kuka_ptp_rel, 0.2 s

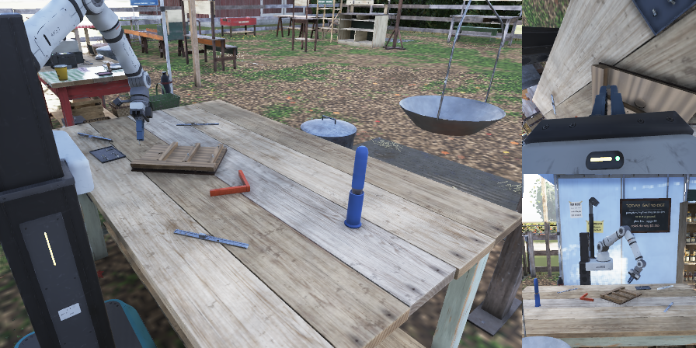R joints 52 57 91 -12 64 -101, 319 -394 100, -47 28 -84, 71 -44 -55, 6. Torso joints 585. Base. Camera -1012 9 578, 73 -53 -44, -59 -81 0

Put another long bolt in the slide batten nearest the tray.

PTP_REL {A1 4.64, A2 -0.65, A3 0.30, A4 5.92, A5 -1.92, A6 -7.05}
GRIP(0.0)
